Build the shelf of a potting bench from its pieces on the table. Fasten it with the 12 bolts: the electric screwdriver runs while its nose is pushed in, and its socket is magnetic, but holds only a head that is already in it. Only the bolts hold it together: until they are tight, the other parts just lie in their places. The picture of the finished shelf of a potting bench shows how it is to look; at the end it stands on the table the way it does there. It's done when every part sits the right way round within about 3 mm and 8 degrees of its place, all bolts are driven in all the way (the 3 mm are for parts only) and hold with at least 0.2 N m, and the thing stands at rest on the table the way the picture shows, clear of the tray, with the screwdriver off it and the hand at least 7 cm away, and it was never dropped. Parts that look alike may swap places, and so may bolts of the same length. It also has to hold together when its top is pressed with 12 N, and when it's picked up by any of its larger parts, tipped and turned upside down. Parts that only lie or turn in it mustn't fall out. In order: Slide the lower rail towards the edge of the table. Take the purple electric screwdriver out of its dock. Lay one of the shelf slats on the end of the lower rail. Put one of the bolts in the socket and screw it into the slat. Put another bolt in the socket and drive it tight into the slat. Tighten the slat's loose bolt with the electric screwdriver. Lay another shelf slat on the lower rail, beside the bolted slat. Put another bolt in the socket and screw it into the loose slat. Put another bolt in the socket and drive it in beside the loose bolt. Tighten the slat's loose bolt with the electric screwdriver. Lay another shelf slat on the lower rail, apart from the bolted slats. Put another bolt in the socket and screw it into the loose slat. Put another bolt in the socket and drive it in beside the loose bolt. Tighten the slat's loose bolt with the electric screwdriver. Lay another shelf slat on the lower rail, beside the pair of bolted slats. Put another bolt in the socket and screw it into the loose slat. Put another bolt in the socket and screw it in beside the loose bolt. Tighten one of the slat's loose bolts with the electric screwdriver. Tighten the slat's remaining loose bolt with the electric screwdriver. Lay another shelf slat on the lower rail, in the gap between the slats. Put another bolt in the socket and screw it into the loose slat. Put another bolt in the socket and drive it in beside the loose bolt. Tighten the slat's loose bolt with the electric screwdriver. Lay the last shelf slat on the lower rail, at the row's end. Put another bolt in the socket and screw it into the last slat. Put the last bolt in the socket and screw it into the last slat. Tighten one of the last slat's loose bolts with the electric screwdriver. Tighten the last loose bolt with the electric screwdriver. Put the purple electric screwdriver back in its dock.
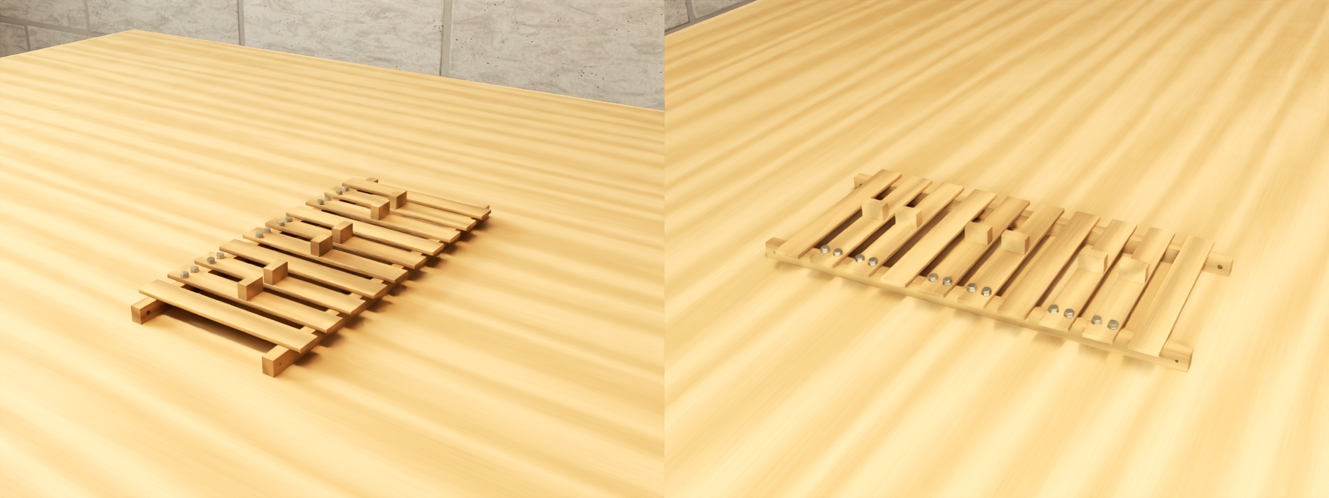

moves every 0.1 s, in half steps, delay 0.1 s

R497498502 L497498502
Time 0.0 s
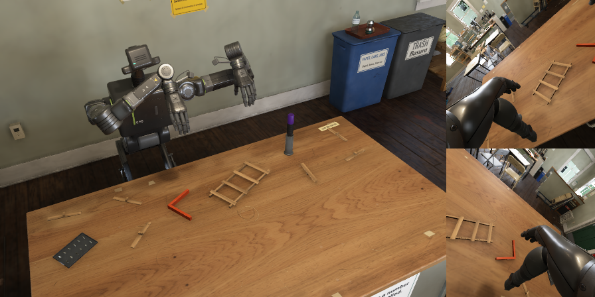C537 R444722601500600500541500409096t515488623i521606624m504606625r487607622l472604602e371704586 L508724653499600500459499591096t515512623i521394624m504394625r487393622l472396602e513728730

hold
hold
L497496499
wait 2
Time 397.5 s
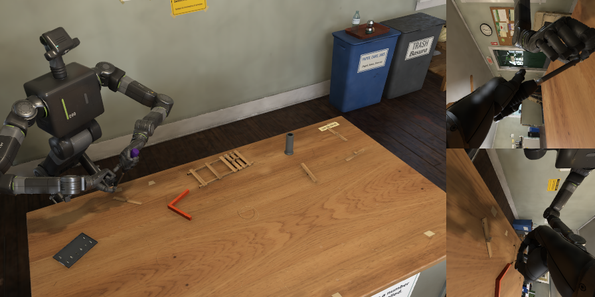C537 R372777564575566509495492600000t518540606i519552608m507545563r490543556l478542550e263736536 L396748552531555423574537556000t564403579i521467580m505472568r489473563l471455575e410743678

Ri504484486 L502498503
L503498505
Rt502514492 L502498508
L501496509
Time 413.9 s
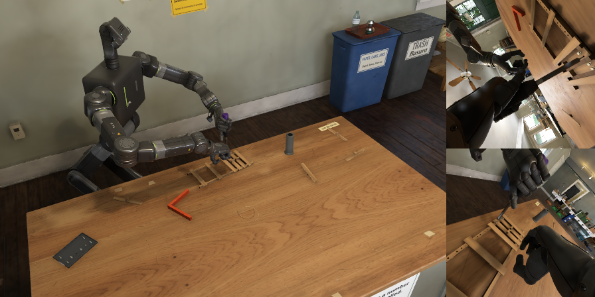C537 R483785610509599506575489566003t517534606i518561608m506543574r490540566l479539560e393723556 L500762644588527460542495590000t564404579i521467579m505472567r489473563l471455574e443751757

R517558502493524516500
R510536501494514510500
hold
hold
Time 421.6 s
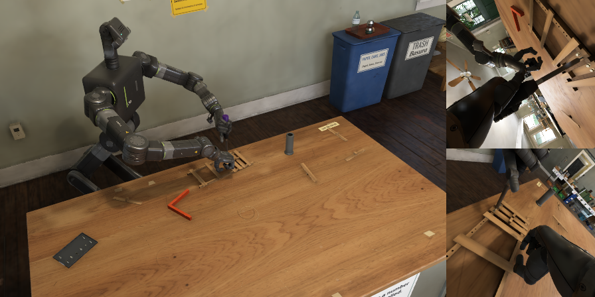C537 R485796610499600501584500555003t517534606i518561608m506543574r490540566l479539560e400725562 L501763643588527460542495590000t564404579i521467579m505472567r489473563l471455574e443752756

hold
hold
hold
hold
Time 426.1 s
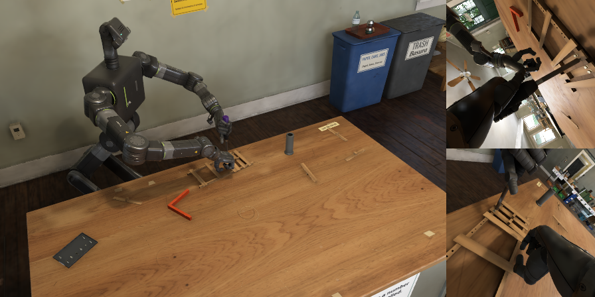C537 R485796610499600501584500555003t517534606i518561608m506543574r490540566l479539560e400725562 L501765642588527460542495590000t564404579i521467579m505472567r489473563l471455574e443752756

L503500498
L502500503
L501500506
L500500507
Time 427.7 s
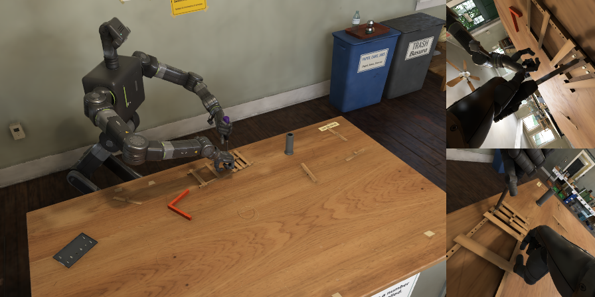C537 R485796610499600501584500555003t517534606i518561608m506543574r490540566l479539560e400725562 L501766642587528460543495590000t564403579i521467579m505472567r489473563l471455574e443752756

hold
Li500500497
hold
hold
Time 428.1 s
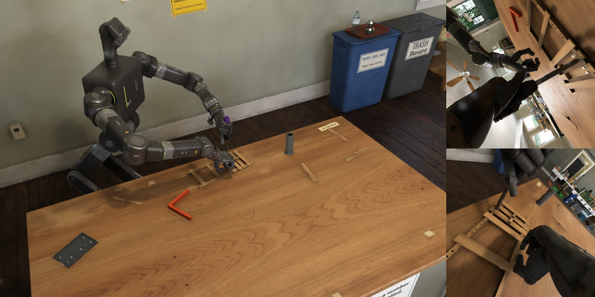C537 R485796610499600501584500555003t517534606i518561608m506543574r490540566l479539560e400725562 L501766642587528460543495590000t564403579i521468579m505472567r489473563l471455574e443751755

hold
hold
L498502501
L499498503
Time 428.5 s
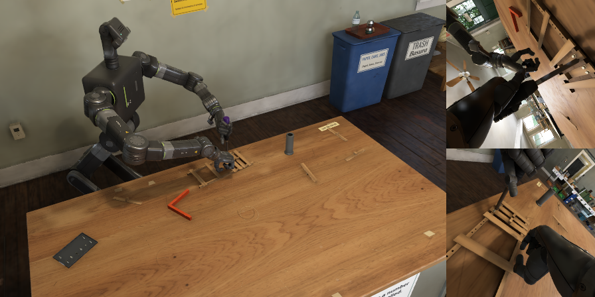C537 R485796610499600501584500555003t517534606i518561608m506543574r490540566l479539560e400725562 L501766642587528460543495590000t564403579i521468579m505472567r489473563l471455574e443751755

L499496503
L499496503
hold
L498498501
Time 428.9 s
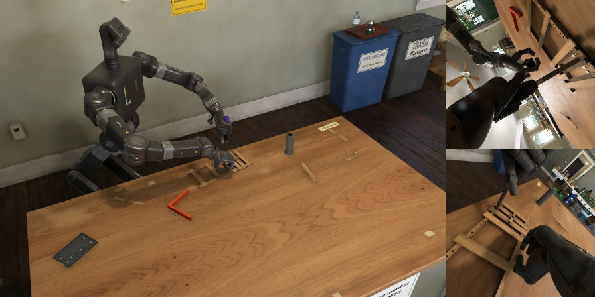C537 R485796610499600501584500555003t517534606i518561608m506543574r490540566l479539560e400725562 L501765642587528460543495590000t564403579i521468579m505472567r489473563l471455574e443751756

hold
hold
hold
hold
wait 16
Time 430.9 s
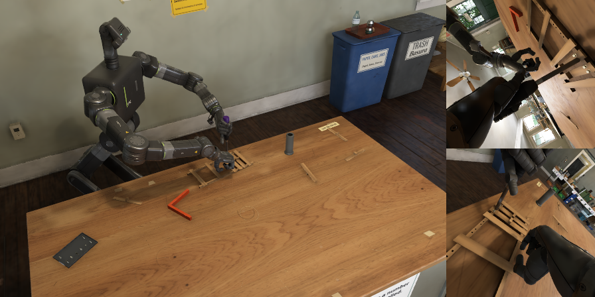C537 R485796610499600501584500555003t517534606i518561608m506543574r490540566l479539560e400725562 L501765642588528460542495590000t564403579i521468579m505472567r489473563l471455574e443752756

hold
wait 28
L498502501
L498508501
L501514502e499502498
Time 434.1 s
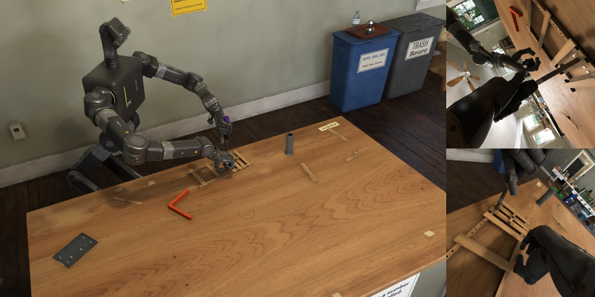C537 R485796610499600501584500555003t517534606i518561608m506543574r490540566l479539560e400725562 L501765642588527460542495590000t564403579i521468579m505472567r489473563l471455574e443752756

L503518501
L506522499
L508526498m501499497
L506526499e489522493
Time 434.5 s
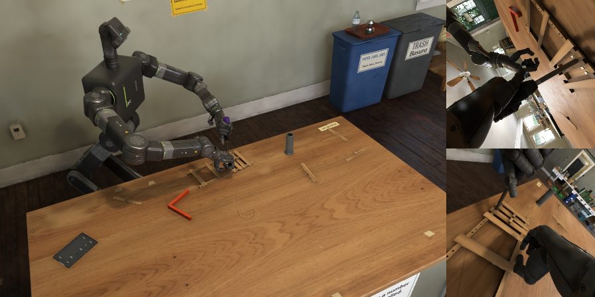C537 R485796610499600501584500555003t517534606i518561608m506543574r490540566l479539560e400725562 L501767642587528460543496590000t564403579i521468578m505472567r489473563l471455574e443751755

L504526500i500500497
Lr500499498
hold
hold
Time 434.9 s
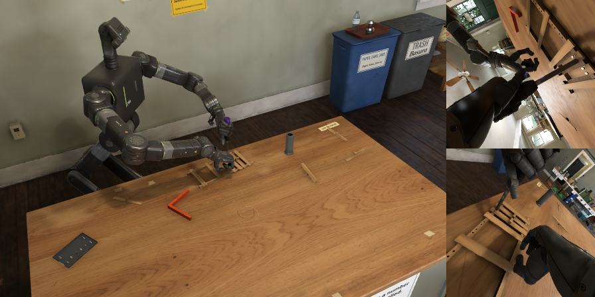C537 R485796610499600501584500555003t517534606i518561608m506543574r490540566l479539560e400725562 L502767642587529460543496590000t564403579i521468578m505472566r489473563l471455574e444751754

hold
hold
hold
hold
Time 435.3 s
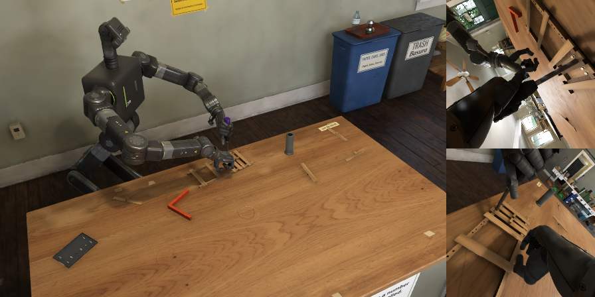C537 R485796610499600501584500555003t517534606i518561608m506543574r490540566l479539560e400725562 L502767642587529460543495590000t564403579i521468578m505472566r489473562l471455574e444751754

hold
hold
hold
hold
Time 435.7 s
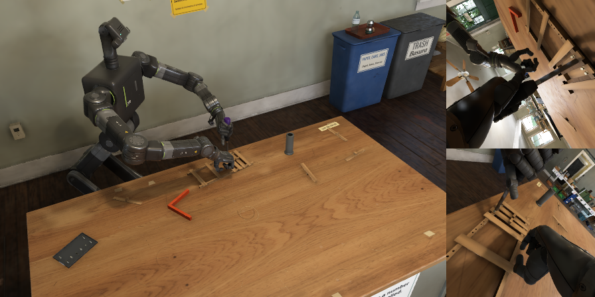C537 R485796610499600501584500555003t517534606i518561608m506543574r490540566l479539560e400725562 L502767642587529460543495590000t564403579i521468578m505472566r489473562l471455574e444751754

hold
hold
hold
hold
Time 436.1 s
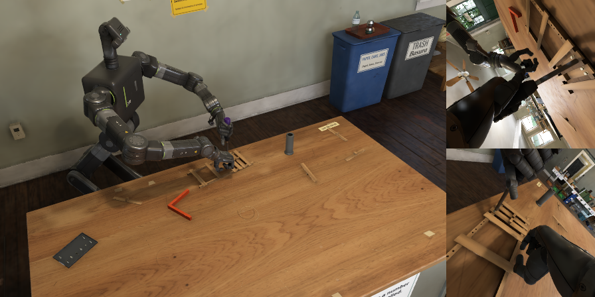C537 R485796610499600501584500555003t517534606i518561608m506543574r490540566l479539560e400725562 L502768642587529460543495590000t564403579i521468578m505472566r489473562l471455574e444752754

Lm500499497r500499498
Li500500497m500499497r500499498
hold
hold
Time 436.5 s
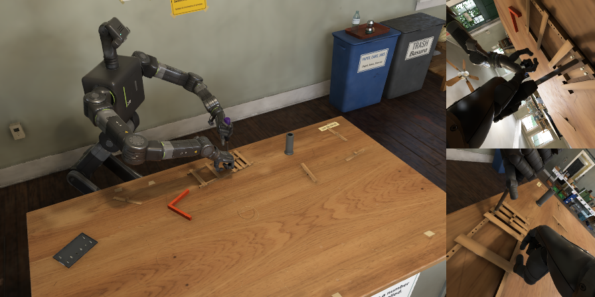C537 R485796610499600501584500555003t517534606i518561608m506543574r490540566l479539560e400725562 L502768642587529460543496590000t564403579i521468578m505472565r489473562l471455574e443752754

hold
hold
hold
hold
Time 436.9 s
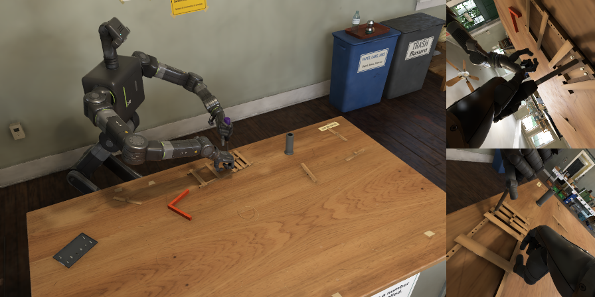C537 R485796610499600501584500555003t517534606i518561608m506543574r490540566l479539560e400725562 L502768642587529460543496590000t564403579i520469577m505472565r488473562l471455574e444752754

hold
L499514503
L496506505
L494498506
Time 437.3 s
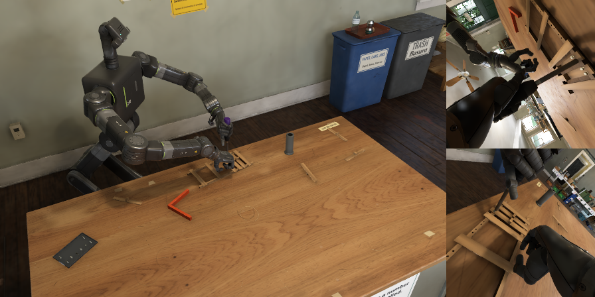C537 R485796610499600501584500555003t517534606i518561608m506543574r490540566l479539560e400725562 L502768642587529460543495590000t564403579i520469577m505472565r489473562l471455574e444752755

L493492504
L495492503
hold
L497498502
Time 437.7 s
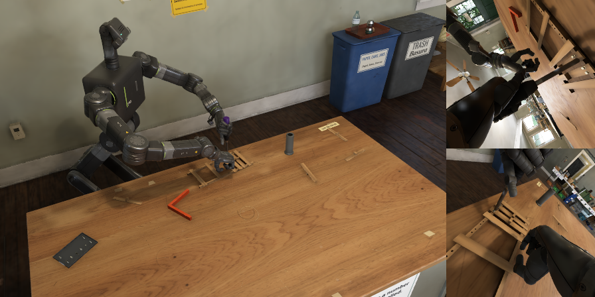C537 R486796609499600501584500555003t517534606i518561608m506543574r490540566l479539560e400725562 L501766642587528460543495590000t564403579i521469577m505472565r489473562l471455574e442753755

hold
hold
hold
hold
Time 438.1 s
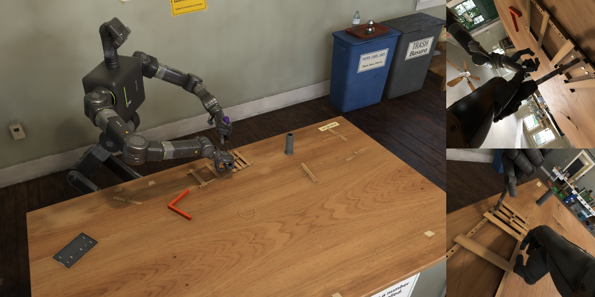C537 R485796609499600501584500555003t517534606i518561608m506543574r490540566l479539560e400725562 L501766642588527460542495590000t564403579i521469577m505472565r489473562l471455574e442753755

hold
hold
hold
hold
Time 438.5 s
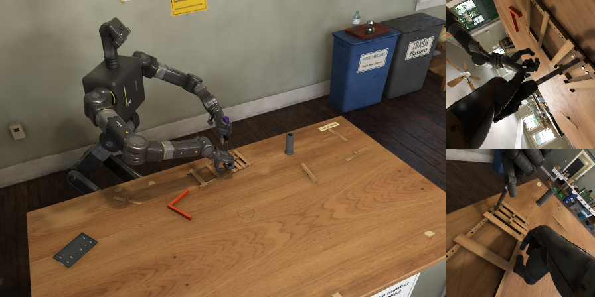C537 R485796609499600501584500555003t517534606i518561608m506543574r490540566l479539560e400725562 L501766642588527460542495590000t564403579i521469577m505472565r489473562l471455574e442754755

hold
hold
L502498499502500503500
L506500494507500505500
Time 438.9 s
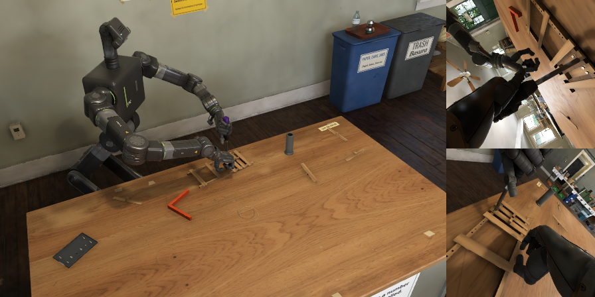C537 R485796609499600501584500555003t517534606i518561608m506543574r490540566l479539560e400725562 L501766642588527460542495590000t564403579i521469577m505472565r489473562l471455574e442754755

L512502484512500509500
L516506477520500514500
L520510470524500518500
L522512466528500521500
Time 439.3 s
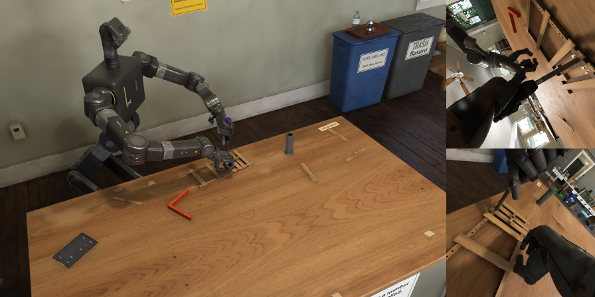C537 R485796610499600501584500555003t517534606i518561608m506543574r490540566l479539560e400725562 L503767640586535463543491590000t564403579i521469577m505472565r489473562l471455574e446749751

L523514464528500521500
L523516464528500521500
L520518467528500521500
L521518472525500520500
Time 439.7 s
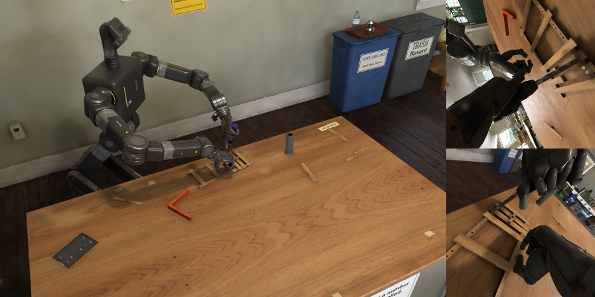C537 R486796609499600501584500555003t517534606i518561608m506543574r490540566l479539560e400725562 L508771633580553471545480587000t564403579i521469577m505472565r489473562l471455574e453739739

L516514479520500514500
L510510485513500511500
L501498495
L498484504500500500500e504486500
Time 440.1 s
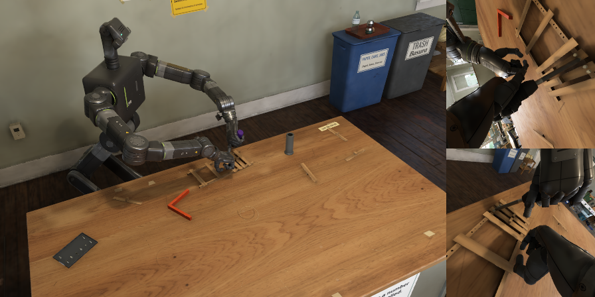C537 R486796609499600501584500555003t517534606i518561608m506543574r490540566l479539560e400725562 L511776629573565480548472583000t564403579i521469577m505472565r489473562l471455574e455734726

L491472512492500493500
L483466522481500488500
L475468528474500483500
L472468535472500479500
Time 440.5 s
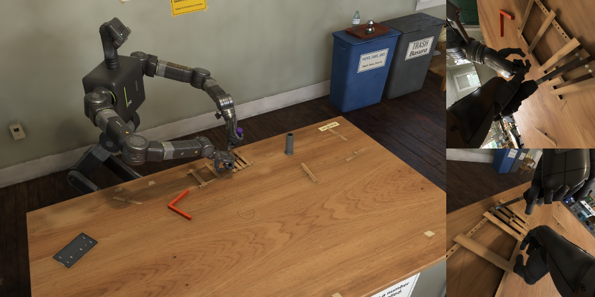C537 R485796609499600501584500555003t517534606i518561608m506543574r490540566l479539560e400725562 L510772630575562477547474585000t564403579i521469577m505472565r489473562l471455574e456733731

L470472536471500478500
L467474535469500479500
L465480534470500480500
L465482532472500479500
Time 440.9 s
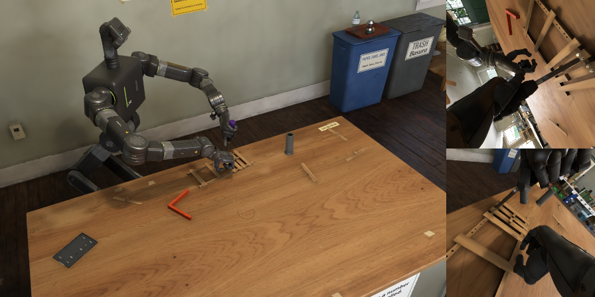C537 R485796609499600501584500555003t517534606i518561608m506543574r490540566l479539560e400725562 L505766636583545467544485589000t564403579i521469577m505472565r489473562l471455574e451741746

L470486524477500484500
L477488516484500488500e473534525
L484492509492500493500
hold
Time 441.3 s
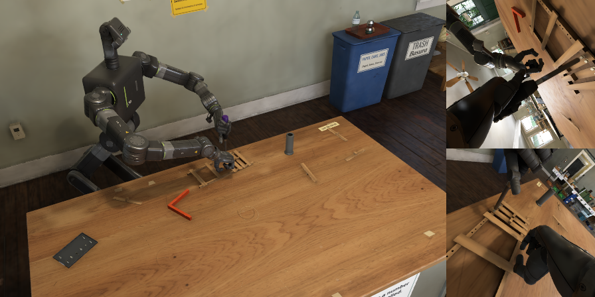C537 R485796610499600501584500555003t517534606i518561608m506543574r490540566l479539560e400725562 L499763641587529460543495590000t564403579i521469577m505472565r489473562l471455574e444751754

hold
hold
hold
hold
L498496501
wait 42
L498498501
L498504501
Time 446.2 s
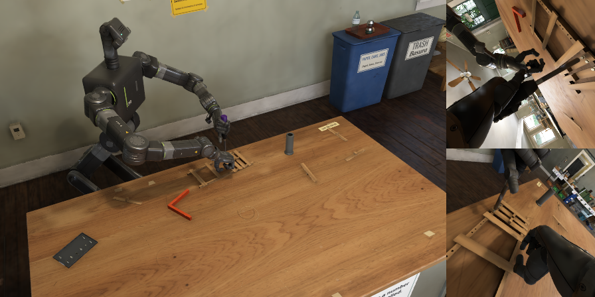C537 R485796609499600501584500555003t517534606i518561608m506543574r490540566l479539560e400725562 L499763641588527460543495590000t564403579i521469577m505472565r489473562l471455574e443752755

L498508501
L499508503
L501502502
hold
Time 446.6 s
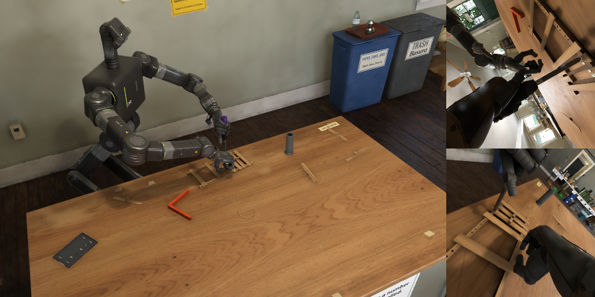C537 R485796609499600501584500555003t517534606i518561608m506543574r490540566l479539560e400725562 L499765641588527460543495590000t564403579i521469577m505472565r489473562l471455574e443753755

L500498500
L501496502
L500496504
L500496507
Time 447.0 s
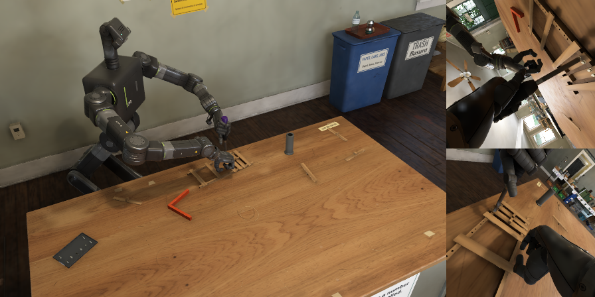C537 R485796609499600501584500555003t517534606i518561608m506543574r490540566l479539560e400725562 L499765641588527460543495590000t564403579i521469577m505472565r489473562l471455574e443753755

L494496506
L492496502
L494498497
L496498493
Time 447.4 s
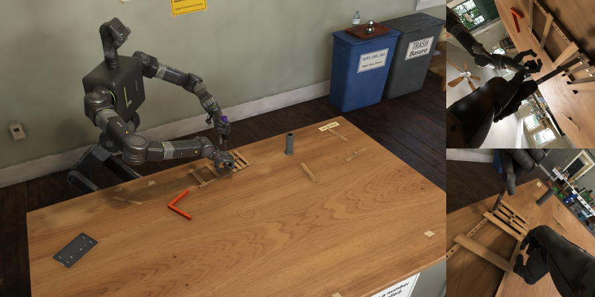C537 R485796610499600501584500555003t517534606i518561608m506543574r490540566l479539560e400725562 L499765642588527460542495590000t564403579i521469577m505472565r489473562l471455574e442753756

hold
L502498499
L504498502
L503498505
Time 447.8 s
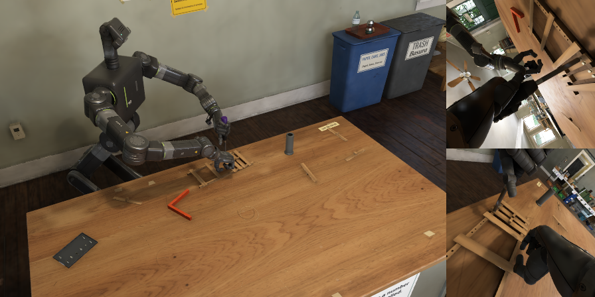C537 R485796609499600501584500555003t517534606i518561608m506543574r490540566l479539560e400725562 L499765641588527460543495590000t564403579i521469577m505472565r489473562l471455574e442753755

hold
L499498505
L497498502
L497496502
